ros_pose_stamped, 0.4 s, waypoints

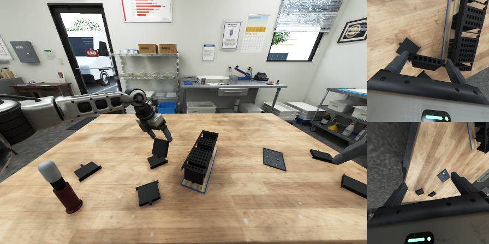R 347 -282 294, 42 0 -91, 58 77 27, 110. L 548 231 174, 25 -27 -93, -30 -93 19, 93. Base. Camera 129 22 483, 86 22 -45, 24 -97 0
right_pose: {position: {x: 0.3469, y: -0.2819, z: 0.2938}, orientation: {x: 0.331, y: 0.919, z: 0.073, w: 0.202}}
right_gripper: {position: 0.1100}
left_pose: {position: {x: 0.5476, y: 0.2306, z: 0.1745}, orientation: {x: 0.972, y: -0.139, z: 0.147, w: 0.119}}
left_gripper: {position: 0.0930}
base: {forward: 0.0000, left: 0.0000, turn_left: 0.000}

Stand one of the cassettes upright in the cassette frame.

right_pose: {position: {x: 0.3468, y: -0.2820, z: 0.2940}, orientation: {x: 0.331, y: 0.919, z: 0.073, w: 0.202}}
left_pose: {position: {x: 0.6126, y: 0.0867, z: 0.2131}, orientation: {x: 0.943, y: -0.029, z: 0.300, w: 0.140}}
left_gripper: {position: 0.0797}
